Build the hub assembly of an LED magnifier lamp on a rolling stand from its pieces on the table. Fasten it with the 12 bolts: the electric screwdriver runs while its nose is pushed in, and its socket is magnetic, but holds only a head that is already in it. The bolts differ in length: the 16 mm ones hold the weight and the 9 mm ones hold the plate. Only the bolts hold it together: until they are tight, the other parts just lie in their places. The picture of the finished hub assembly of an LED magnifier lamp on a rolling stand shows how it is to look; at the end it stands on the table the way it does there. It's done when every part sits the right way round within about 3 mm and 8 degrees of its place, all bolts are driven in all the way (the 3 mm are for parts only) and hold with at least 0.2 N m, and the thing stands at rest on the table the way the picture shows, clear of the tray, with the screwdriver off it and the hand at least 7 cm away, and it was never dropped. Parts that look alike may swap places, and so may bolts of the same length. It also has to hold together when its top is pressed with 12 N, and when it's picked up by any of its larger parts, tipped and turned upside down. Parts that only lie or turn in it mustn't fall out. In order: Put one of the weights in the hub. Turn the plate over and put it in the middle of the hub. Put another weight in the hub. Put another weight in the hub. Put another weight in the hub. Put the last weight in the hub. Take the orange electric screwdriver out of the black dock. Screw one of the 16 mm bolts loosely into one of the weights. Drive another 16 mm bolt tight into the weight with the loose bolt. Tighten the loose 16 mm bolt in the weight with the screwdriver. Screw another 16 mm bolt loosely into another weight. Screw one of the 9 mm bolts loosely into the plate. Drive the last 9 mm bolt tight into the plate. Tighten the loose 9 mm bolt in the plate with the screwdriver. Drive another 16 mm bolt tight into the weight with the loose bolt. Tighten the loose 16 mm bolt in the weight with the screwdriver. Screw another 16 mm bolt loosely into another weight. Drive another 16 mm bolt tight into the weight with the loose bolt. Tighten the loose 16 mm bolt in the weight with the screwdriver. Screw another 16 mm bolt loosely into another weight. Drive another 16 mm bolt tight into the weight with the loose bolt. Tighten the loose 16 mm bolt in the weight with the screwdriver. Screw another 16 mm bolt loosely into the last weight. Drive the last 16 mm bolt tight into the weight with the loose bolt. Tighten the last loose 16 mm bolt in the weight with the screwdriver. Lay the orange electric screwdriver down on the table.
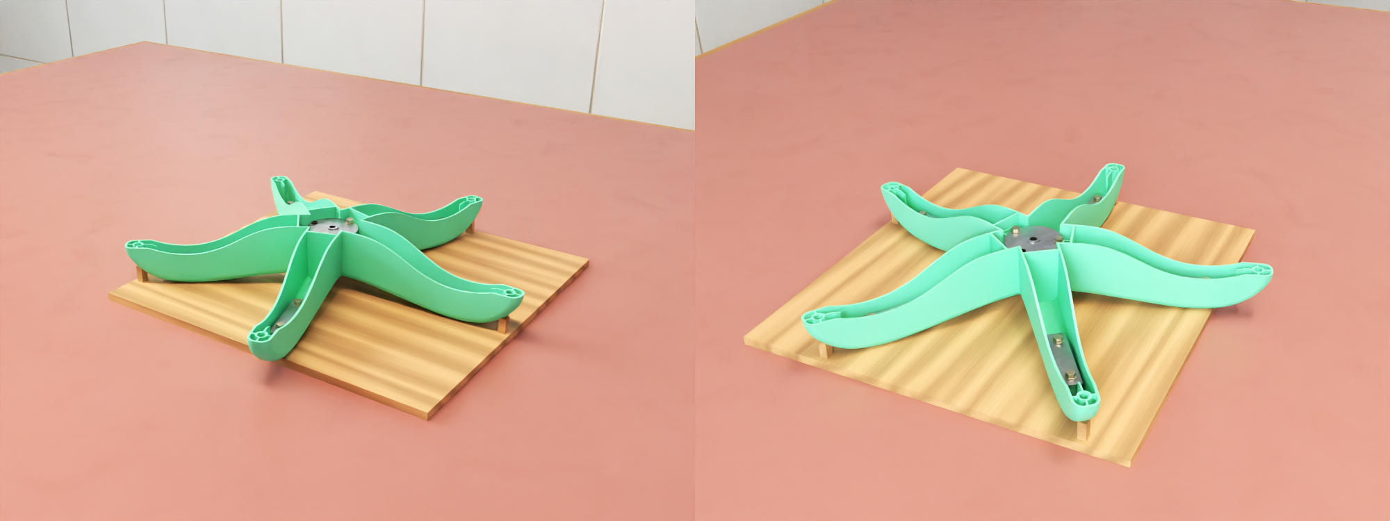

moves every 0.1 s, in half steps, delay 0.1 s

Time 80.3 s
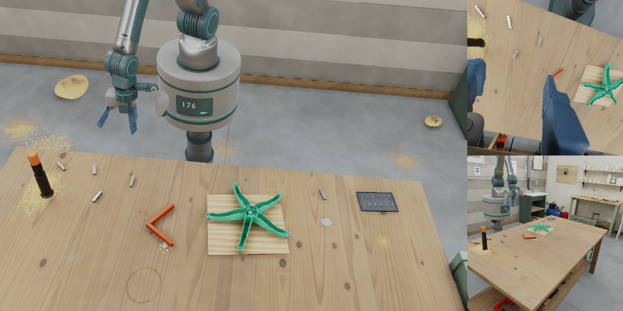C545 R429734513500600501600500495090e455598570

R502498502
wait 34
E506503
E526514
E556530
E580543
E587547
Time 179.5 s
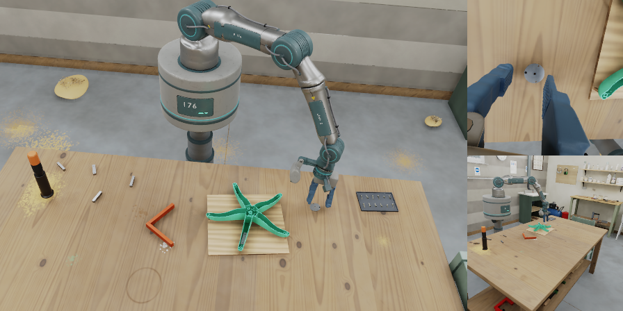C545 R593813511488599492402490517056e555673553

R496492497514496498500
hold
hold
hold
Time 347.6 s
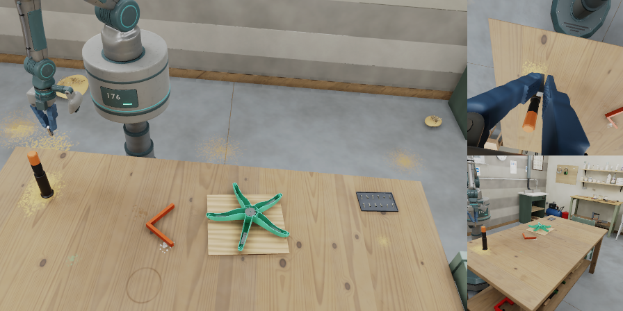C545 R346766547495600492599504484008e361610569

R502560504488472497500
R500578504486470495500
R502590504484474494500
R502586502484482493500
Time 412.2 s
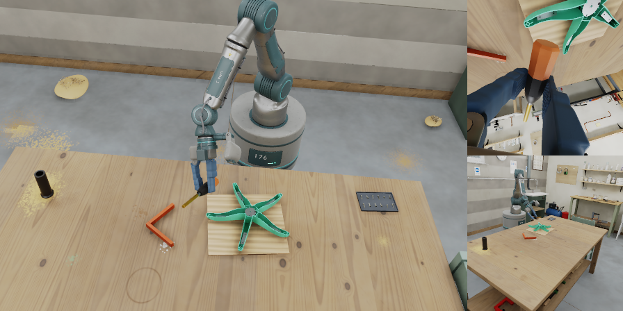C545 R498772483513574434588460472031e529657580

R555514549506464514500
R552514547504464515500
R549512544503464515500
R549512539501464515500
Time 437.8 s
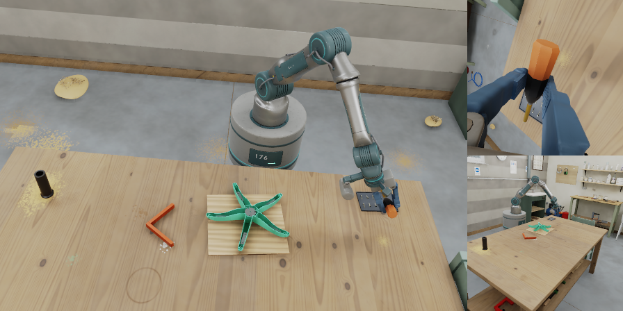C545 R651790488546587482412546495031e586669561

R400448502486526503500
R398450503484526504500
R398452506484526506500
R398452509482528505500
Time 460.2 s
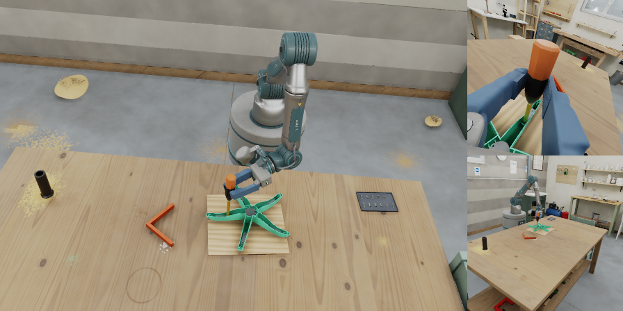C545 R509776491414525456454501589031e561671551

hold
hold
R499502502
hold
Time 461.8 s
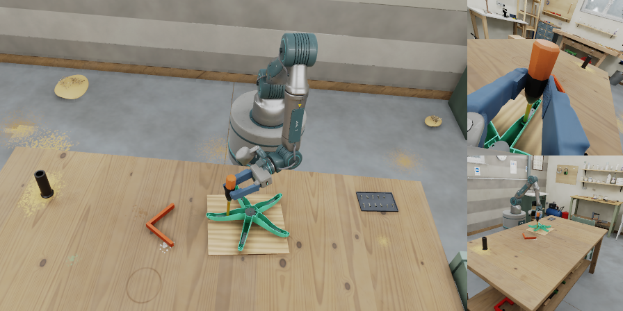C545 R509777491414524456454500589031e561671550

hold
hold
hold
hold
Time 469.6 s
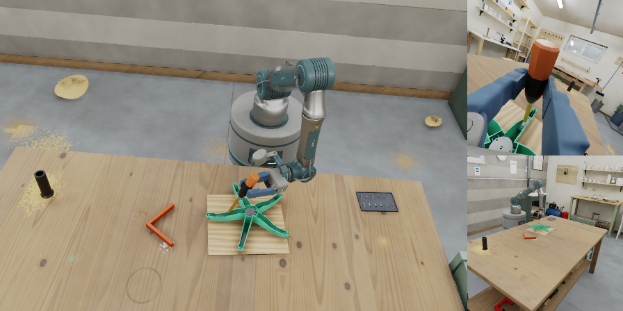C545 R523772492411490455457486589031e576685539

R507464517491502491500
R515456526488504484500
R520456533484504480500
R527460540479508475500
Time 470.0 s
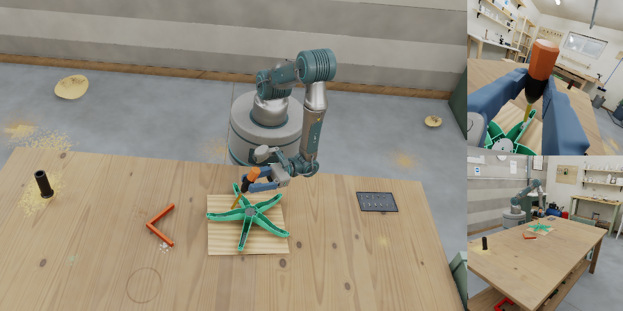C545 R524767494410492457457491590031e576679545

R528466544476508473500
R528472542476508471500
R527478541477508472500
R528484542478510471500
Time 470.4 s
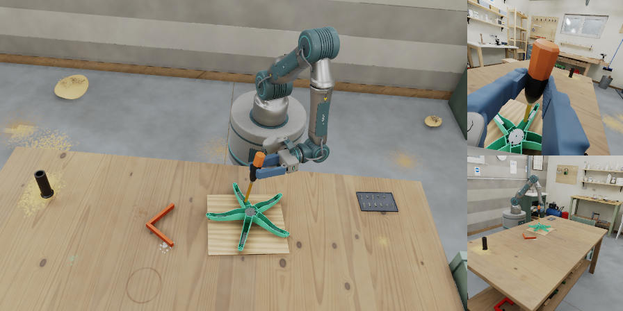C545 R530759503408504462463514592031e578668559

R530488541480510469500
R529492541480510468500
R530498541480510469500
R532502538480512470500
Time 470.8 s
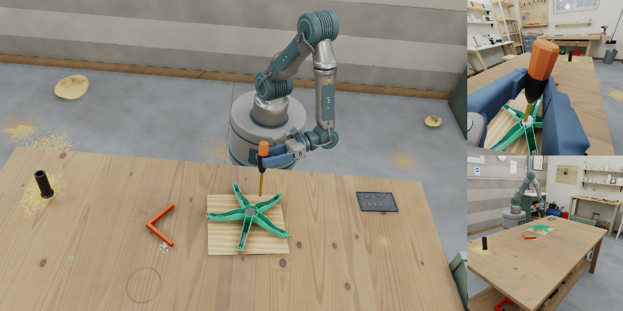C545 R537757511408519466474535590031e577660571

R534506538482512468500
R536510539483512468500
R536514540484512468500
R541516538485512467500
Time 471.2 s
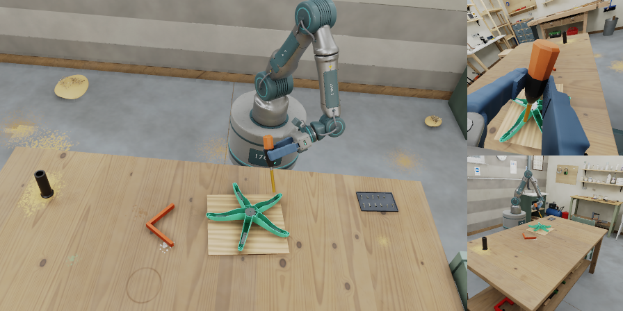C545 R544759519411535470491551586031e575655581

R543516536486514467500
R547518536485514467500
R549522537486514467500
R550524537487516466500
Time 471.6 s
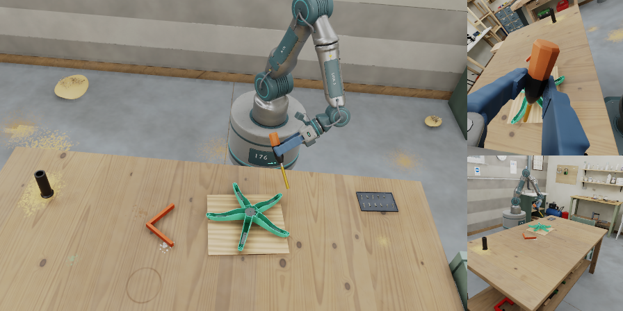C545 R553763526419552473511559580031e573652589

R556526536488516465500
R563528531490518466500
R569528529492518467500
R572530530493518467500
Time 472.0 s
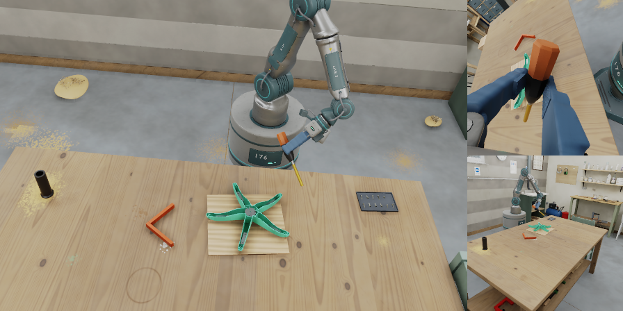C545 R563768533428566476531561573031e572651595

R573530535495520467500
R578530535495522466500
R582530533497522467500
R587532531497522469500
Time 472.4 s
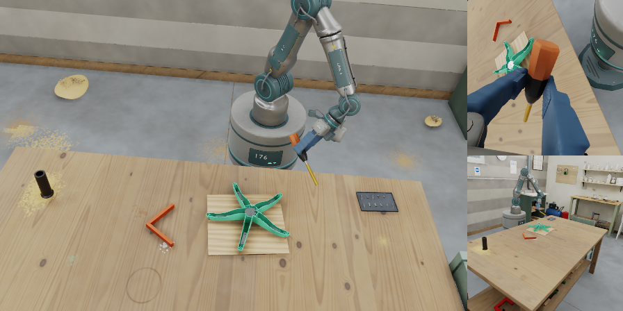C545 R580775540444581482557553563031e573651596

R589532532497524470500
R593534531498526470500
R595534532500526470500
R596532531503526471500
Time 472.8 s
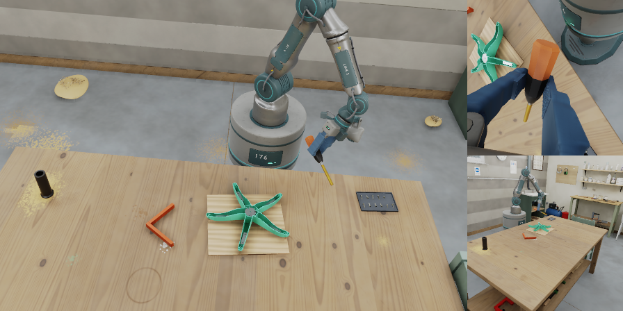C545 R599782546459591488576541550031e578652595

R598530528503526472500
R597532526502528475500
R598532522502528476500
R597532519504528478500
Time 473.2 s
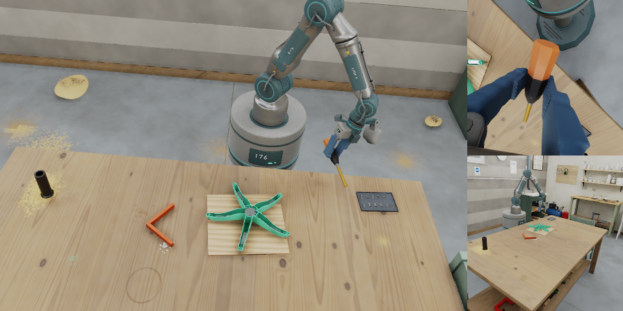C545 R619790552475597495591525534031e585655592

R592532517504528478500
R585532516504526482500
R575530513504522485500
R559530512502518488500
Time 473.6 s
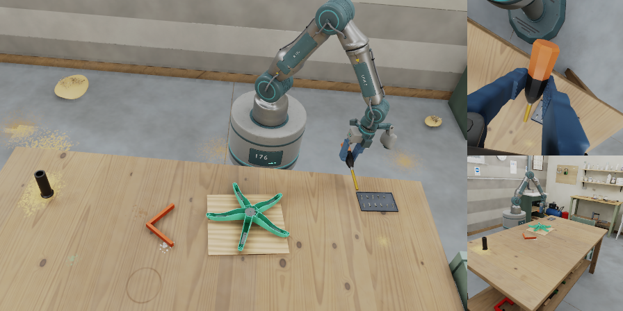C545 R636796555487599501598512518031e595659589

R541528509502514490500
R525528507501508494500
R516522505502504496500
R506512504500502498500
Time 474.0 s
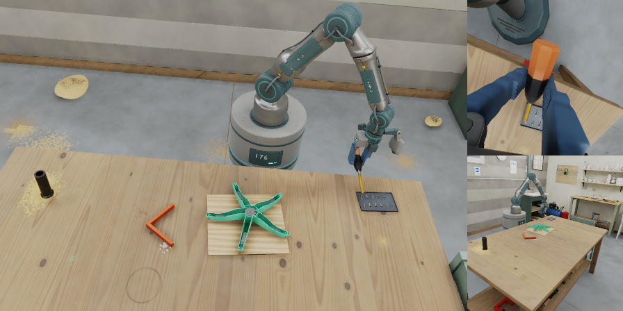C545 R648803558495600504600505506031e602664586

hold
hold
hold
hold
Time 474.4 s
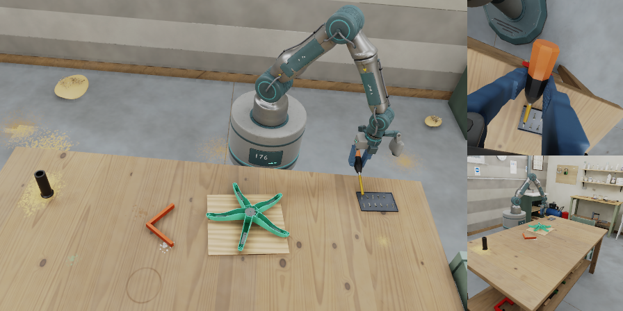C545 R649805558496600504600504505031e603665585

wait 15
R499500490
R497504478
R498506474
R500506476
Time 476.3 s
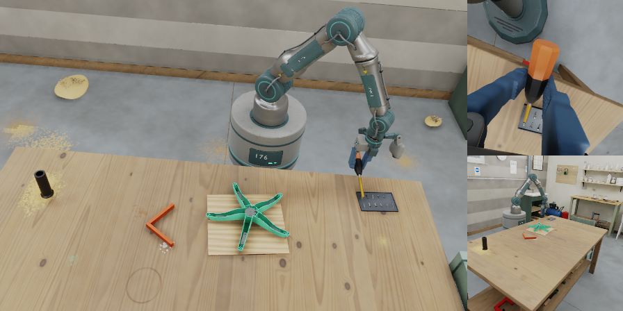C545 R649807555496600504600504505031e603665584

R501506482
R499506488
R499502492
R498500496
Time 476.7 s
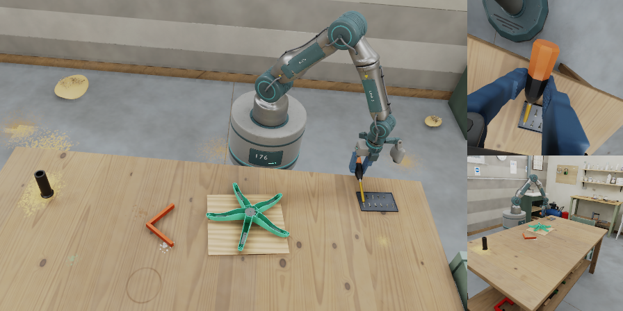C545 R649809551496600504600504505031e605667581

R500500496
R500500496
R498498496
R498498498
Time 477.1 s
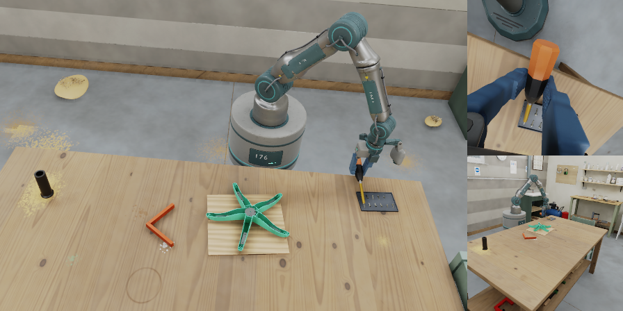C545 R649809550496600504600504505031e605668580

R498496496
R498498494
R497496492
R499498492
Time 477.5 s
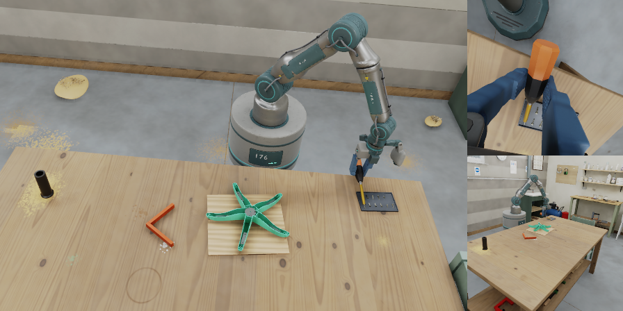C545 R649810549496600503600504505031e605668579

R501496492
R500498494
R498498496
R498498496
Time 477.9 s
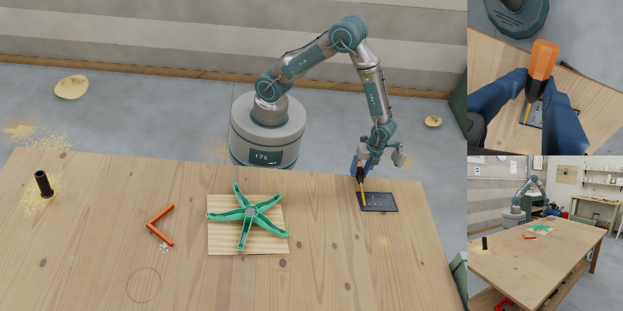C545 R649810547496600503600504505031e605669578

R498496496
hold
R498498496
hold
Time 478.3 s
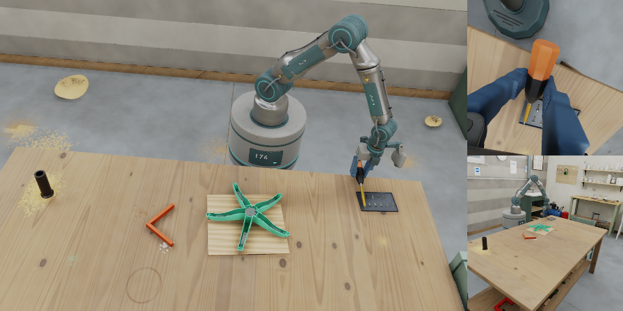C545 R649809546496600504600504505031e605669578

R498496500
R500494504
R500490506502500500500
R500486506
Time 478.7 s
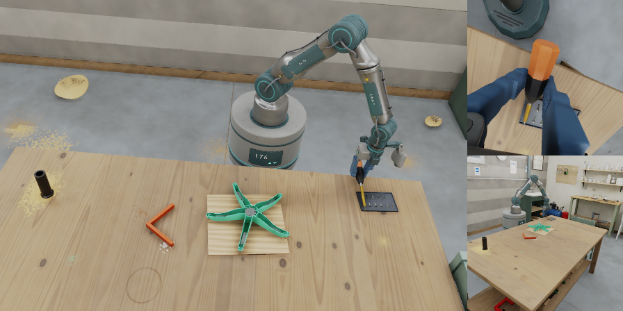C545 R649809547496600504600504505031e605669578

R498480506
R497476508
R498480506
hold
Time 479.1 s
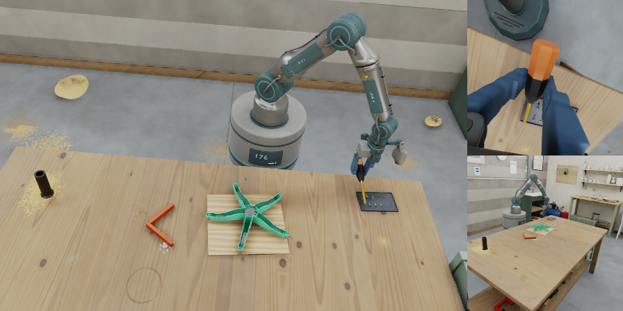C545 R649806547496600505600504505031e604667580

R500494502
hold
hold
hold
hold
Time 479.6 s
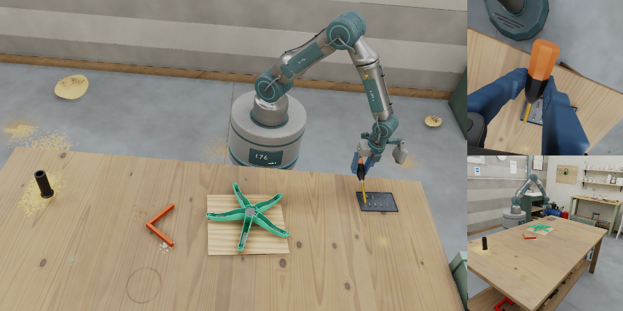C545 R649806548496600505600504505031e603667580

hold
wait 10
R496494502
R490482499500498502500
R480468499498494502500
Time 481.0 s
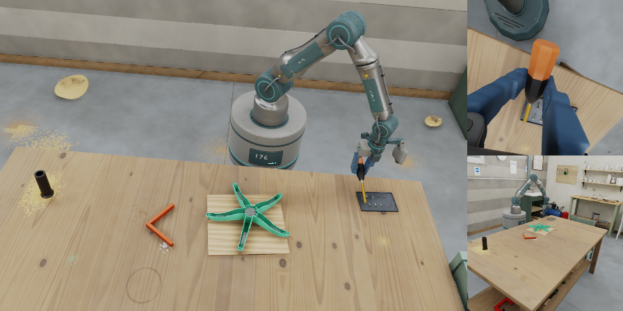C545 R649805548496600505600504505031e603667580

R462460497498490504500
R442458497497486508500
R422456493497480510500
R408454491496476514500
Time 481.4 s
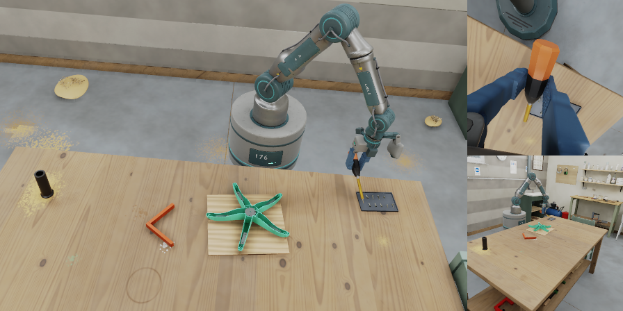C545 R640798546492600503599507513031e597662583

R397456487495476515500
R395460483496476517500
R394464483497476518500
R398466483498476518500
